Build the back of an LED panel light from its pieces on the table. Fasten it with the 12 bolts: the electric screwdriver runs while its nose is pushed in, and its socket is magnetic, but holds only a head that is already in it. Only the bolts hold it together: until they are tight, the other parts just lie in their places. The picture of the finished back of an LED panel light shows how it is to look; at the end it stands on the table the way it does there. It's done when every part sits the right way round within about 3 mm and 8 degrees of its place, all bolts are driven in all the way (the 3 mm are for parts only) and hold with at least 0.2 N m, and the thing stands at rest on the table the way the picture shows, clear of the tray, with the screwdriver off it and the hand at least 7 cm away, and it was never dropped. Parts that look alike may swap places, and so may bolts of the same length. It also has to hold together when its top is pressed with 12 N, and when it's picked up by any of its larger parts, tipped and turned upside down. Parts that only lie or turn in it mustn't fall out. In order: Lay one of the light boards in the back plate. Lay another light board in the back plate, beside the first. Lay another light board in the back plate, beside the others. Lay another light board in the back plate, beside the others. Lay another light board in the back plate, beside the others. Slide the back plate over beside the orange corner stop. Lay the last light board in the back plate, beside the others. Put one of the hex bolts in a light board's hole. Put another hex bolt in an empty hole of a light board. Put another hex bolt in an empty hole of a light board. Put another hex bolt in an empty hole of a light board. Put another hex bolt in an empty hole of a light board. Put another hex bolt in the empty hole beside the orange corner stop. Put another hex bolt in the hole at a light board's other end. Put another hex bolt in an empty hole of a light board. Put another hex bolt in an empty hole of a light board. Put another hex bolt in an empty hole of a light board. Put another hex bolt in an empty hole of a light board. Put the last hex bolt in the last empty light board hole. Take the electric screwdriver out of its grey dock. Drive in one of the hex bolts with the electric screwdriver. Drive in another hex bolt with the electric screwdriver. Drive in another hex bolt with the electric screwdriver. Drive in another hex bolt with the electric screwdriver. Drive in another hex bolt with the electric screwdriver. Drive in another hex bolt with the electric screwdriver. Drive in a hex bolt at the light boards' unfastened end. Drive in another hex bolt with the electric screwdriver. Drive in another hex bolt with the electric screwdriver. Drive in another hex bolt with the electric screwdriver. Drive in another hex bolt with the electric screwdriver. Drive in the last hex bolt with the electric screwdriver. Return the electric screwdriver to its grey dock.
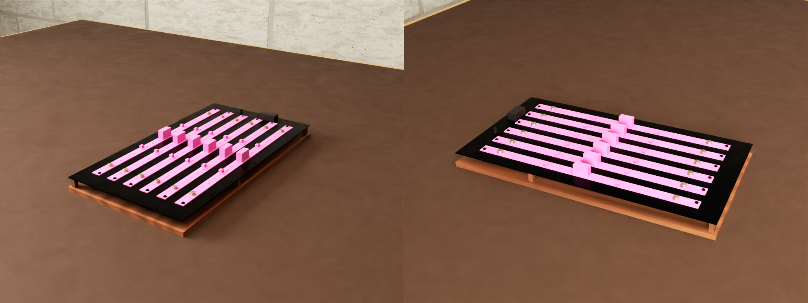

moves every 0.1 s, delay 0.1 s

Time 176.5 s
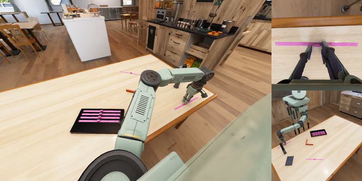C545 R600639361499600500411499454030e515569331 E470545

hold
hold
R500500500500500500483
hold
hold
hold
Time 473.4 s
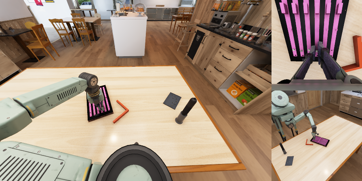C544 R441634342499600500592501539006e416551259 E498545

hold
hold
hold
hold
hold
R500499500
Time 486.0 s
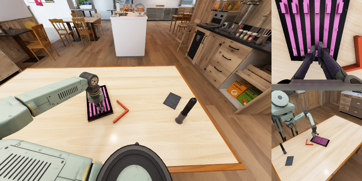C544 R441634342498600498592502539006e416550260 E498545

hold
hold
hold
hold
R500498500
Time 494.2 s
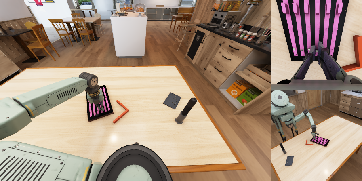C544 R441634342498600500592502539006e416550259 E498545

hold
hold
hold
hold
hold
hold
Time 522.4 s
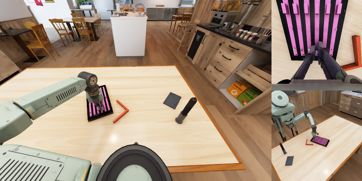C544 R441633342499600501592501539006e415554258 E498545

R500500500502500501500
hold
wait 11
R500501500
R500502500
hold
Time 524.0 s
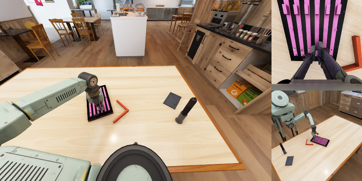C544 R441633342498600502592501539006e415554257 E498545

R500501500
R500502500
R500503500
hold
R500500500
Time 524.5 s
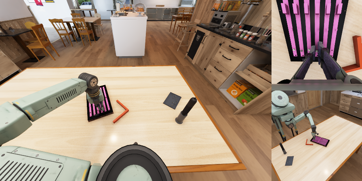C544 R441634342498600502592501539006e414554257 E498545

hold
hold
hold
hold
hold
hold
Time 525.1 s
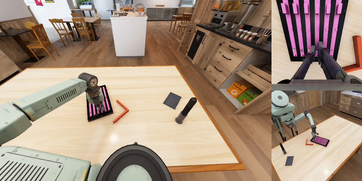C544 R441634342498600502592501539006e414554257 E498545

hold
R500500500500500500503
hold
hold
hold
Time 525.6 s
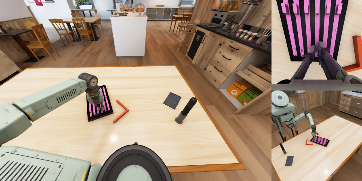C544 R441634342498600502592501539008e415554257 E498545

hold
hold
R501499500500500500503
hold
hold
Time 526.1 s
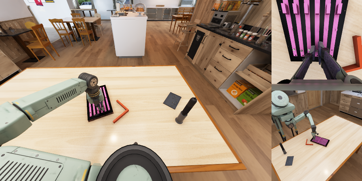C544 R441634342498600502592501539008e415554257 E498545

hold
hold
hold
hold
hold
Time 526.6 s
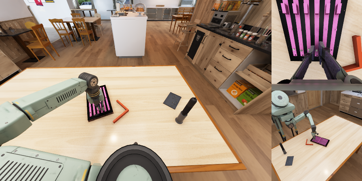C544 R441634342498600502592501539011e415554257 E498545

hold
hold
hold
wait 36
R500498500
R501495500500501500507
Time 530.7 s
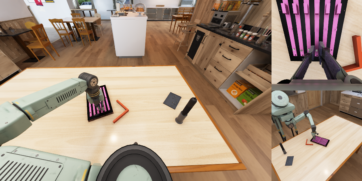C544 R441633342498600502592501539011e415554257 E498545

R508492501500503500500
R518490503500506500500
R529490506500511500500
R539490508500514500500
R544491509500516500500
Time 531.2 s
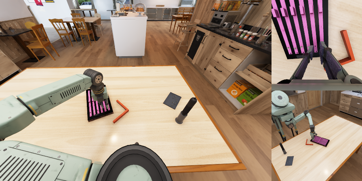C544 R453628344498600503597501525018e416551262 E498545

R547490509500517499500
R547491508499517499500
R545493508499517500500
R545493508500517500500
R544493507500517499500
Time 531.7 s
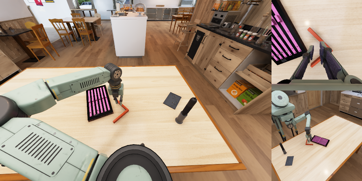C544 R477624349499600502600501493018e421549279 E498545

R545494509500517499500
R545496512500517500500
R546497512500517500500
R546498510500517499500
R546500508500517499500
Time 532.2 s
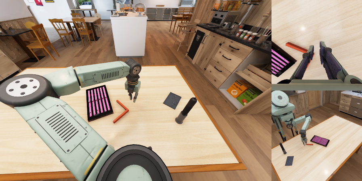C544 R502622354500600502592501462018e432549298 E498545

R546502508500517500500
R546503508500517500500
R546504508500517500500
R546505508500517499500
R546505509500517499500
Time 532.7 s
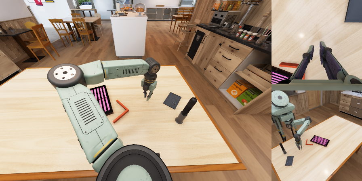C544 R527623359500600501575500434018e448552316 E498545

R545506510500517500500
R545508511500516500500
R545510511500516499500
R544510511501517499500
R545511510501517500500
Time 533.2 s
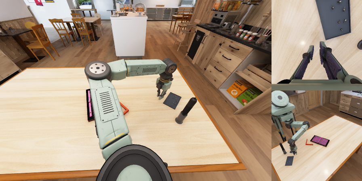C544 R552628364501600500551500414018e469557330 E498545

R544512509500516500500
R544512510500516500500
R540510510501515500500
R531508507501511499500
R519505504501507499500
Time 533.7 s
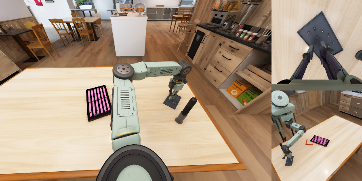C544 R573634369500600499526499403018e490563337 E498545

R509503502501504499500
hold
R500500500
R500500500500500500500
hold
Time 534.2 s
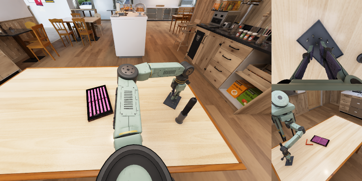C544 R576634369500600500522500403018e492564337 E498545

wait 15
R500500500500500500492
R500502500
R501505499500501500500
R501505499
R501504499
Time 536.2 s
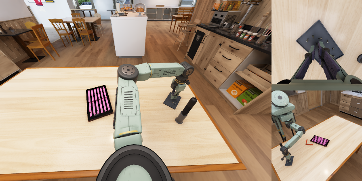C544 R576636369500600500522500402010e492565337 E498545

R500504500
R500504500
R500503500
R500503499
hold
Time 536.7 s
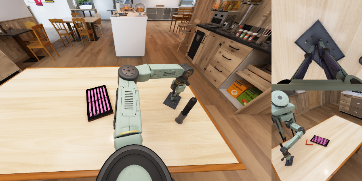C544 R576637369500600500522500402010e492566337 E498545

R500501500
R500500500500500500497
hold
hold
R500500500500500500497
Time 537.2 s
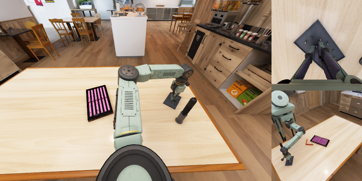C544 R576638369500600500521500402007e492566337 E498545

hold
hold
hold
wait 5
R500499500
R500496500
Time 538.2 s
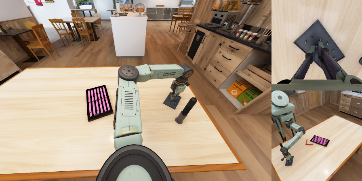C544 R576638369500600500521500402006e492566337 E498545

R497493499
R491491497
R481489494
R468489489500501500500
R460490486500502500500
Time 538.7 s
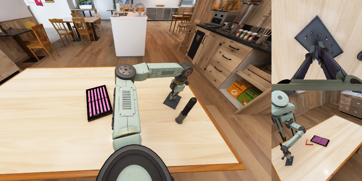C544 R572634368500600500521500402006e488563336 E498545

R456491487499502500500
R455490488499502500500
R454489487e456495481
R453489486499502500500
R453490486
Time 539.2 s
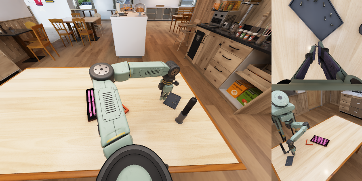C544 R546628360501600500518500402006e459558326 E498545

R453490487500502501500
R452490487500502501500
R452492485499502501500
R453493484499502500500
R453494484499502500500
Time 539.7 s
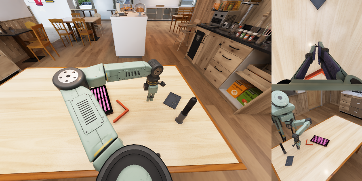C544 R520623352500600500514500401006e438555309 E498545

R452496486499502501500
R450498486499502501500
R452498485500502500500
R452498484500502500500
R453499485
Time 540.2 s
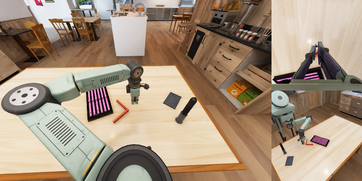C544 R494621344501600500511500401006e422557286 E498545

R454500486499502501500
R452501486
R453502485500502500500
R452505485500502500500
R452507485499502501500
